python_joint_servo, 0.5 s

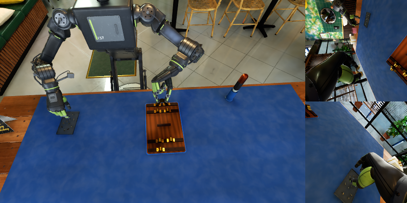R joints 29 42 -24 122 38 -89 30, 464 -219 132, 0 0 -100, 98 18 0, 23, tips 16 20 124, 15 74 126, 7 43 74, -10 40 66, -21 39 59. L joints 41 52 -10 111 83 -76 -73, 520 263 299, 74 -1 -67, 1 100 0, 6, tips 15 -31 124, 16 -62 125, 7 -44 66, -10 -42 58, -21 -41 53. Torso joints 391. Base. Camera 860 225 824, -53 0 -85, 4 100 -2
right.servo_j([0.500, 0.733, -0.420, 2.136, 0.667, -1.561, 0.524])
right.gripper.move(0.023)
right.move_thumb(0.016, 0.020, 0.124)
right.move_index(0.015, 0.074, 0.126)
right.move_middle(0.007, 0.043, 0.074)
right.move_ring(-0.010, 0.040, 0.066)
right.move_little(-0.021, 0.039, 0.059)
left.servo_j([0.713, 0.900, -0.175, 1.935, 1.454, -1.328, -1.268])
left.gripper.move(0.006)
left.move_thumb(0.015, -0.031, 0.124)
left.move_index(0.016, -0.062, 0.125)
left.move_middle(0.007, -0.044, 0.066)
left.move_ring(-0.010, -0.042, 0.058)
left.move_little(-0.021, -0.041, 0.053)
torso.move(0.391)
base.move(0.000, 0.000, 0.000)

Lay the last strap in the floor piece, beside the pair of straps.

right.move_index(0.015, 0.073, 0.126)
right.move_middle(0.007, 0.043, 0.075)
left.servo_j([0.563, 0.806, -0.221, 1.699, 1.403, -1.154, -1.573])
left.gripper.move(0.000)
left.move_thumb(0.016, -0.037, 0.123)
left.move_index(0.016, -0.057, 0.124)
left.move_middle(0.007, -0.044, 0.067)
